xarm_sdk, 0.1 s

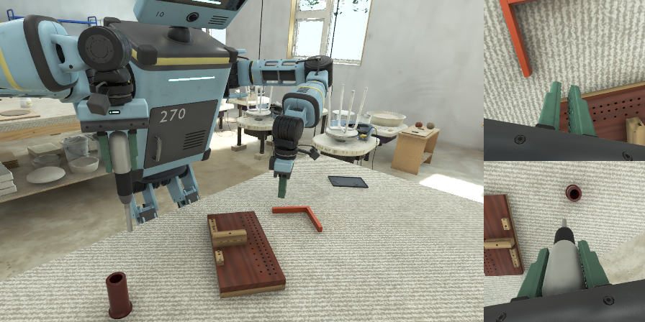R 377 -345 1080, 0 0 -100, -40 -91 0, 35. L 433 118 877, 0 0 -100, 49 -87 0, 10. Base. Camera 907 -564 1303, -64 67 -37, 71 70 4
right.set_servo_cartesian([377.3, -345.3, 1080.0, -179.8, 0.1, -23.8])
right.set_gripper_position(267)
left.set_servo_cartesian([433.3, 118.1, 877.4, -179.8, -0.1, 29.1])
left.set_gripper_position(81)
base.move(0.0, 0.0, 0.0)

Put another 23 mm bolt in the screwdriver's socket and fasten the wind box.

right.set_servo_cartesian([377.4, -344.9, 1081.0, -179.8, 0.1, -23.8])
right.set_gripper_position(5)
left.set_servo_cartesian([436.3, 171.0, 876.5, -179.9, -0.1, 22.6])
